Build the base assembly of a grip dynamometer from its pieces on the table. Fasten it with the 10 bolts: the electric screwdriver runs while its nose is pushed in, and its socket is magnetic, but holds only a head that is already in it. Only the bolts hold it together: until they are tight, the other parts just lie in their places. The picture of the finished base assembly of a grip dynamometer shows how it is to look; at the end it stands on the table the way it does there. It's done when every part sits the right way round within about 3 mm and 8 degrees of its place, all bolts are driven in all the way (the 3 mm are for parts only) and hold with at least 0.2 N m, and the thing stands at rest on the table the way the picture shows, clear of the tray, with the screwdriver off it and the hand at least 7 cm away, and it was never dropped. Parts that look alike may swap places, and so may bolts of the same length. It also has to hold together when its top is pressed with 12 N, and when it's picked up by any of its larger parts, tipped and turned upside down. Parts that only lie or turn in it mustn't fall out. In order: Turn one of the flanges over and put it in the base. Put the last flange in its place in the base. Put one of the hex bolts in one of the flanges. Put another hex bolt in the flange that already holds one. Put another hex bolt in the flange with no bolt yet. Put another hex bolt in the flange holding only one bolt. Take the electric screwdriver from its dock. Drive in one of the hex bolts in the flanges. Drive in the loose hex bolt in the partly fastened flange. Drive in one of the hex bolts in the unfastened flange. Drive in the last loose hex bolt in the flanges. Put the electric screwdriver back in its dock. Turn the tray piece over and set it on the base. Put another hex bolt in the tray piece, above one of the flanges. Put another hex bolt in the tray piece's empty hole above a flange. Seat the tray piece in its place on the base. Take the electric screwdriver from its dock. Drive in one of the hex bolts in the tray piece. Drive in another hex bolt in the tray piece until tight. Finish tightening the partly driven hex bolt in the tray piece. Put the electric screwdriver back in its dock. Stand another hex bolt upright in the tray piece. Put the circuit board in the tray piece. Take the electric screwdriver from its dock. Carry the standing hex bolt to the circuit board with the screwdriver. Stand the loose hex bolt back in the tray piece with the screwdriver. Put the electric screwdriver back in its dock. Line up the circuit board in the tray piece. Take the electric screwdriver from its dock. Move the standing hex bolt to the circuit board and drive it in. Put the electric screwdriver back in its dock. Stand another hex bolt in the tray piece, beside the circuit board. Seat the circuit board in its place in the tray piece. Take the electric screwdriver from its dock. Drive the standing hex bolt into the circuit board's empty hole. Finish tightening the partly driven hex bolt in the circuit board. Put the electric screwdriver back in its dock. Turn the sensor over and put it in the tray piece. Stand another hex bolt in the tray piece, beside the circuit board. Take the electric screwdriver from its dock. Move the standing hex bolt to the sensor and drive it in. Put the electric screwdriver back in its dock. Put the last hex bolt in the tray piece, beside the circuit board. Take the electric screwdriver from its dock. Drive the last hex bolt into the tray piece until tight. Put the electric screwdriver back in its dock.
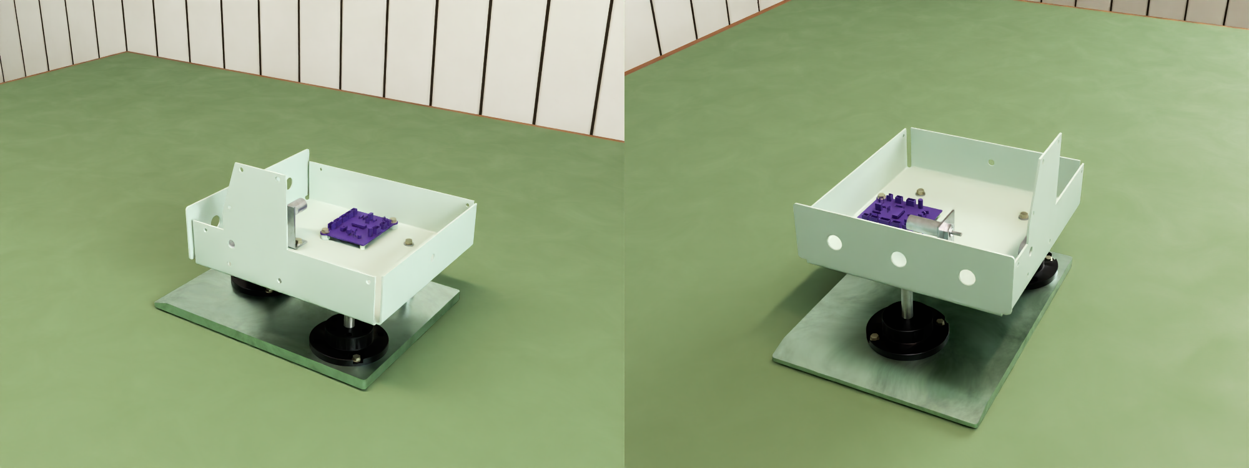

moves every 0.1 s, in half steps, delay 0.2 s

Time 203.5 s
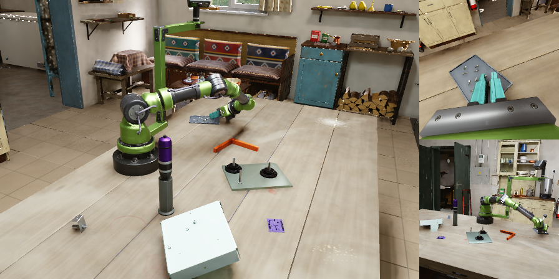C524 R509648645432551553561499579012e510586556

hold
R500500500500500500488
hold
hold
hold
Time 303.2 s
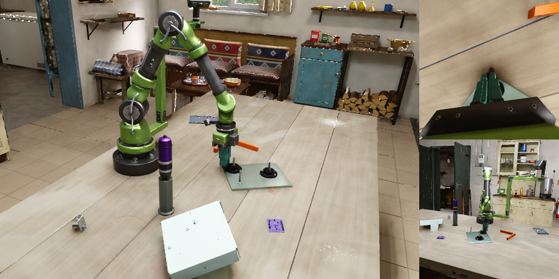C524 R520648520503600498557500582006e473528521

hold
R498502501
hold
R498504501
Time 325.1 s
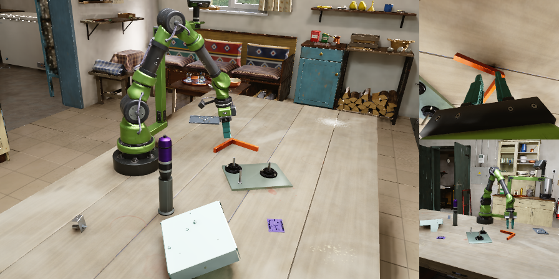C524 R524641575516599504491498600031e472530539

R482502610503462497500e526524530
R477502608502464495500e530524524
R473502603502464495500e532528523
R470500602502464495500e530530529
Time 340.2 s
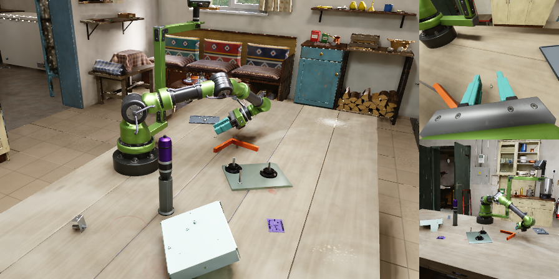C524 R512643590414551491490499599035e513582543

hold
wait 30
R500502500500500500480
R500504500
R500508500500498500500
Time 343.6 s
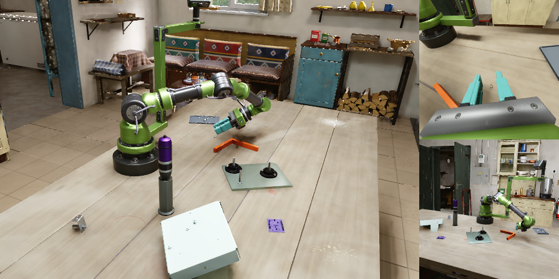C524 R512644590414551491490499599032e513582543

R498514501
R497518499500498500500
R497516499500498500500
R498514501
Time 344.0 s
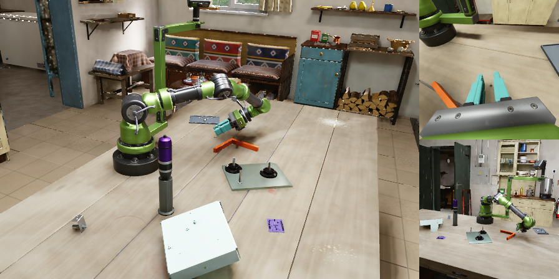C524 R512647590414551490488499599012e514583544

R498514501499498498500
R498512501
R498510501500498500500
R501506502
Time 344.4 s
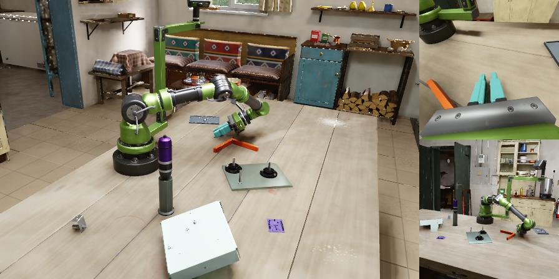C524 R511649590415551489487500599012e514585545

R501504502
hold
R500504500500500500487
hold
hold
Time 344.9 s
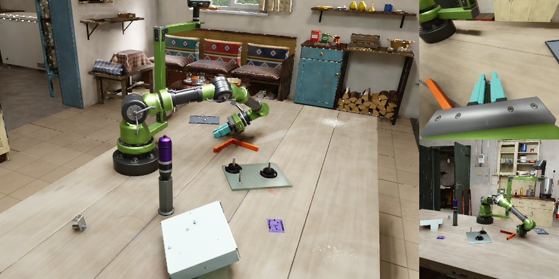C524 R511649590414550489487500599013e514586545

hold
hold
hold
hold
hold
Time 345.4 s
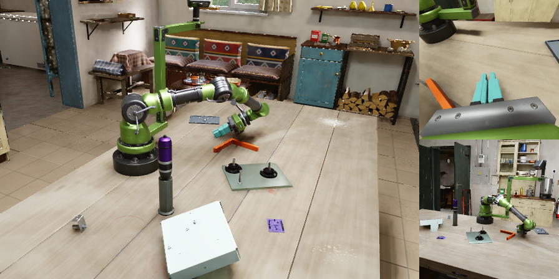C524 R511649590414550488487500599006e514586545

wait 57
R500502500
R500486500501500497500
R503464497502498495500
R511452480506488484500
R520452461512474468500e488422466
R530450448515464459500
R534448444513458455500
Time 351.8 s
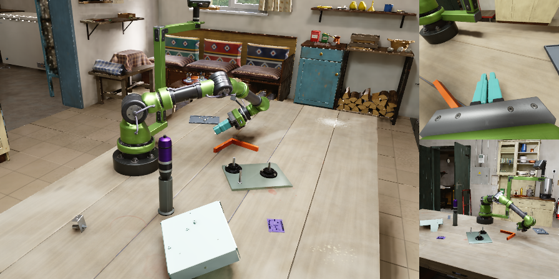C524 R513642587420558485481498598006e512574541

R535446441510454457500
R535446439508450457500
R535452435506446465500
R536458428506442473500
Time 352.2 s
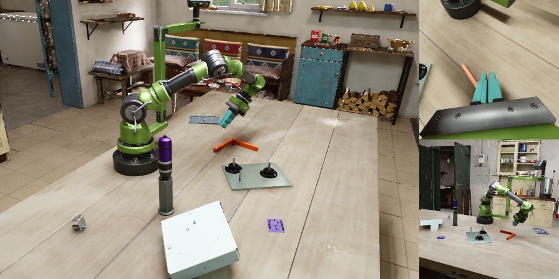C524 R521630574455584470446502584006e503554533

R533466420504438485500
R529476416505436496500
R525486413506436508500e470470450
R522492414507438517500
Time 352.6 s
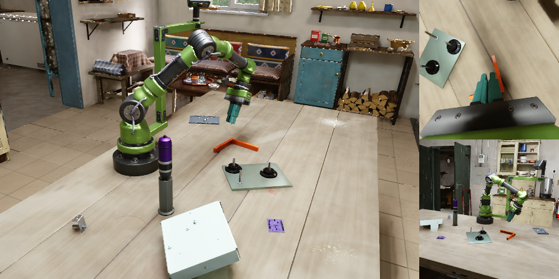C524 R527623559480590460419508558006e493541525

R518502416511438519500
R516510417513438520500
R514516417518440521500
R514520422523442518500
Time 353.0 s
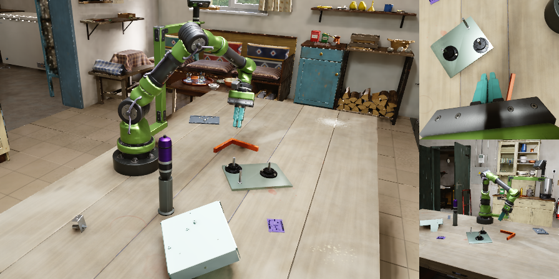C524 R532622541489591459401495515006e487537514

R511526425528444514500e471498428
R509534431533444510500
R505540437537446506500
R502540440538448503500
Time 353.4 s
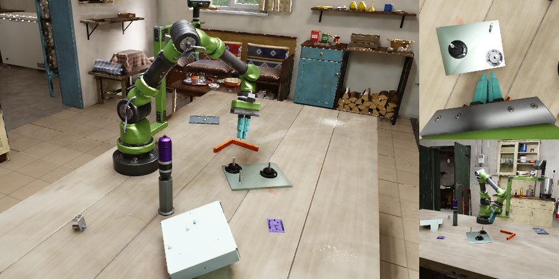C524 R535628523493596474407484466006e481536499

R500538444537452499500
R498536451532456497500
R499536468521472498500
R499538487508488499500
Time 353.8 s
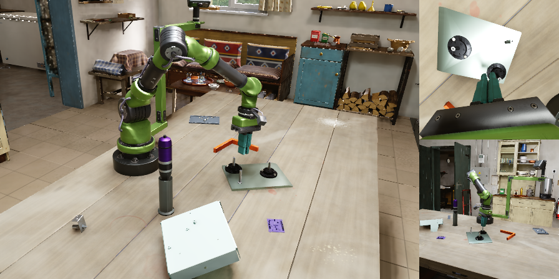C524 R535635512497600496423496436006e475541482

R499526498
R500510500
hold
hold
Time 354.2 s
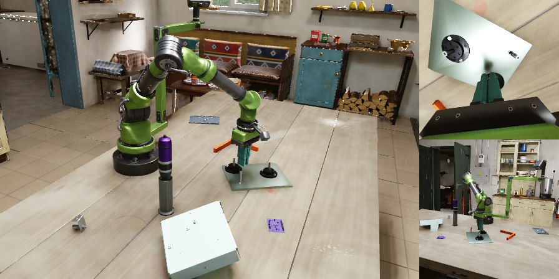C524 R535642510498600502430501429006e475544479

R500500500
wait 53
R499508498
R498520496e506514489
R499524498
R499522498
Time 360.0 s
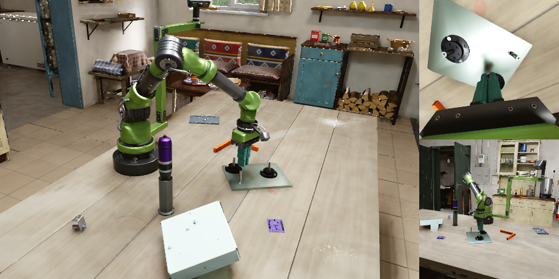C524 R535643509498600502430500429006e476545478

R501516497
R502510499
R502506499
R500504500
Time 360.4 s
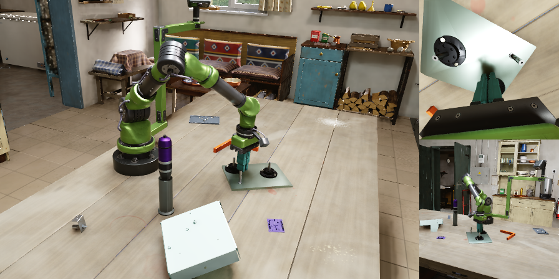C524 R535647509498600502430501429006e478547477

R500504500
R500504500
R500504500
hold
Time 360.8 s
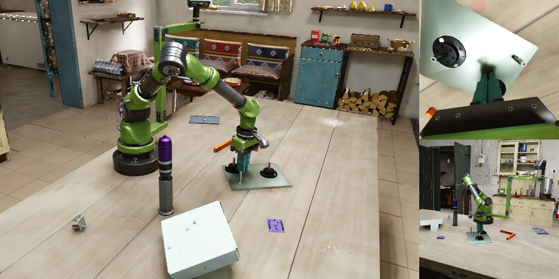C524 R535648509498600502430501429006e478548477

hold
hold
hold
hold
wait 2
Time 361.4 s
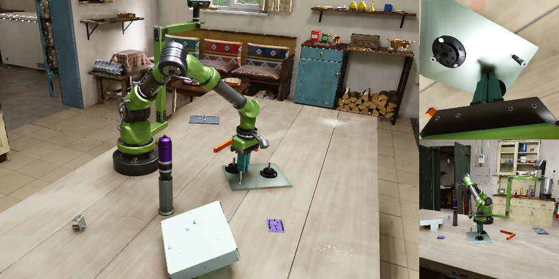C524 R535648509498600502430501429006e478548477

hold
hold
hold
R498504501
R498506501
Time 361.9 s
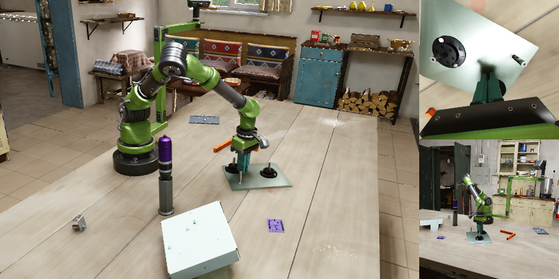C524 R535648509498600502430501429006e478548477

hold
R496506502
hold
R494506502
R494506502503500503500
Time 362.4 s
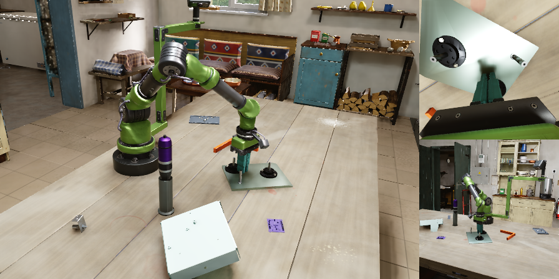C524 R535648509499600502429501429006e478548477

R494508502
R496508502504500505500
R498508501504500505500
R498508501504500505500
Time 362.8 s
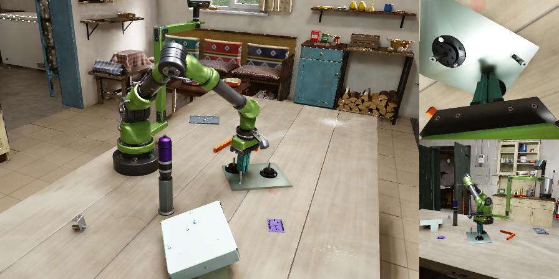C524 R535648509498600504430501429006e478548476

R497508499503500503500
R497508499502500504500
hold
hold
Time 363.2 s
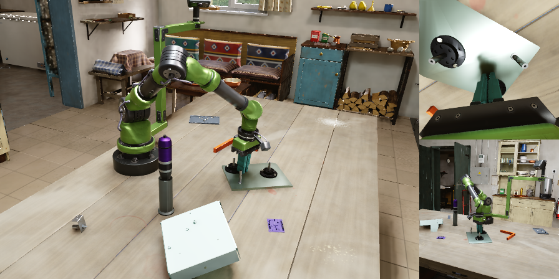C524 R535648509495600507430501429006e479550475

hold
hold
hold
hold
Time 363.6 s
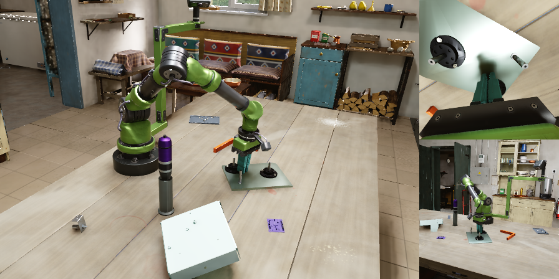C524 R535648509495600507430501429006e479550476

hold
R497506499499500498500
R496506502496500495500
R494504502492500492500
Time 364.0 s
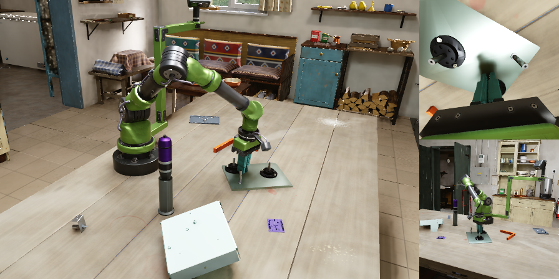C524 R535648509495600506430501429006e479550476

R494506502494500496500
R494506502
hold
R493506505
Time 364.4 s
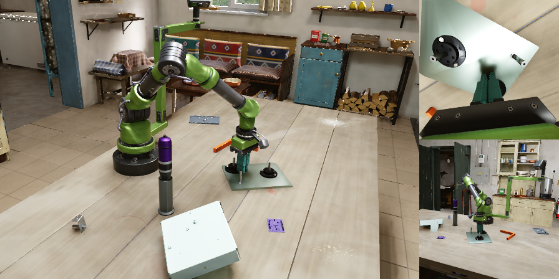C524 R535648509499600503430501429006e478548477

R493508505502500504500
R495508504504500505500
hold
R494508502504500505500
R496508502505500507500
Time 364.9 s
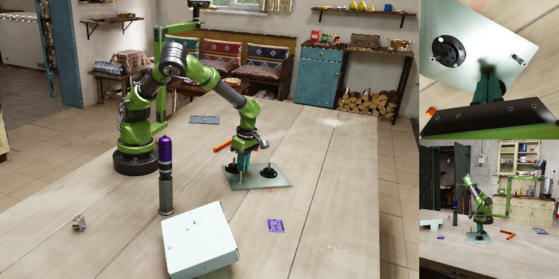C524 R535648509498600504430501429006e478548477

hold
hold
hold
hold
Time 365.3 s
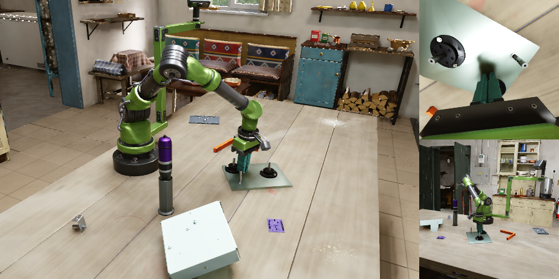C524 R535648509495600506429501429006e479549476

hold
hold
hold
hold
hold
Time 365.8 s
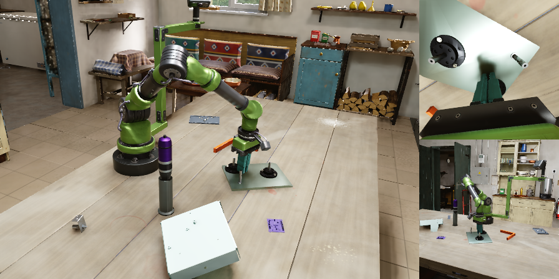C524 R535648509495600506429501429006e479549476

R496504502499500498500
R496498502496500495500
R496494502493500494500
hold
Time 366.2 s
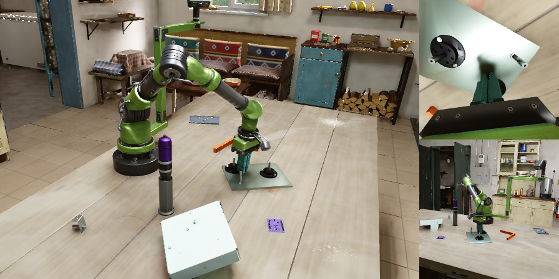C524 R534648509496600505429501429006e478548477

hold
hold
hold
hold
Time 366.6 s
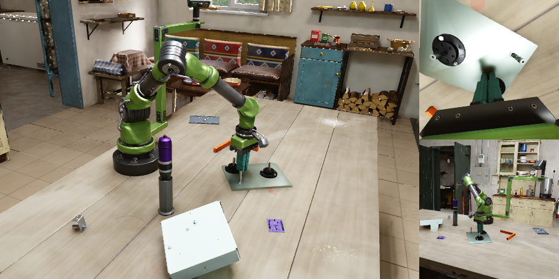C524 R534647509498600503430501429006e478547478

hold
hold
hold
R501498497
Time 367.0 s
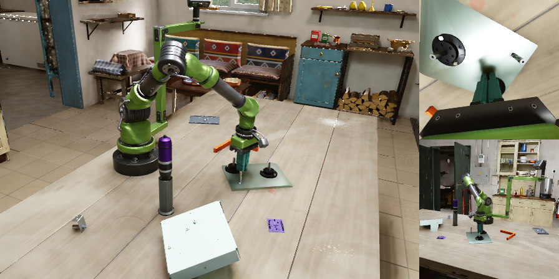C524 R534647509498600503429501429006e478547478

R502496495
R503498497
R502504499
R502506499
